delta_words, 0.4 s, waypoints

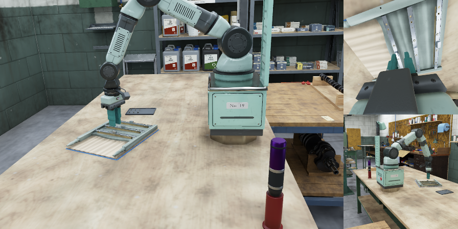R -260 453 1223, -3 100 2, 53 0 85, 22. Camera 1284, -2 33 94, 100 5 0

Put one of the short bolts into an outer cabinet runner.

R right 22 up 25 away 104 tipaway 5 cw 17 tipleft 6 close 3
